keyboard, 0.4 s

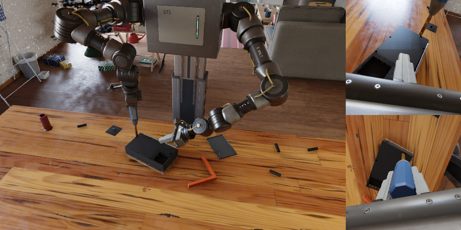R -189 686 882, 0 100 -1, -15 1 99, 34. L -61 779 801, -85 50 16, 18 0 98, 0. Base. Camera 892, -1 62 78, 100 2 0

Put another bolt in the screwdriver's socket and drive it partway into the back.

R> d1 s1 x34
